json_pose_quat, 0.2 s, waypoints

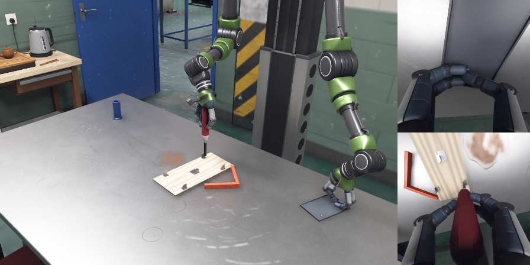R 368 -75 168, 0 1 -100, -25 -97 -1, 19, tips 0 -18 145, 12 19 146, -12 17 146. L 277 468 1, -3 -2 -100, -18 -98 2, 0, tips 0 5 127, 12 -5 129, -12 -3 130. Base. Camera 1408 800 836, -67 -59 -46, -67 75 2
{"right": {"position": [0.368, -0.075, 0.168], "rotation": [0.004, -0.992, 0.128, 0.003], "gripper": 0.019, "thumb": [0.000, -0.018, 0.145], "index": [0.012, 0.019, 0.146], "middle": [-0.012, 0.017, 0.146]}, "left": {"position": [0.277, 0.468, 0.001], "rotation": [0.010, 0.996, -0.088, -0.016], "gripper": 0.000, "thumb": [0.000, 0.005, 0.127], "index": [0.012, -0.005, 0.129], "middle": [-0.012, -0.003, 0.130]}, "base": [0.000, 0.000, 0.000]}

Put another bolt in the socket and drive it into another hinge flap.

{"right": {"position": [0.368, -0.075, 0.169], "gripper": 0.004, "thumb": [0.000, 0.000, 0.137], "index": [0.012, 0.001, 0.139], "middle": [-0.012, 0.002, 0.140]}, "left": {"position": [0.277, 0.468, 0.003], "rotation": [0.010, 0.996, -0.089, -0.017], "thumb": [0.000, 0.002, 0.126], "index": [0.012, -0.002, 0.128], "middle": [-0.012, 0.000, 0.129]}}
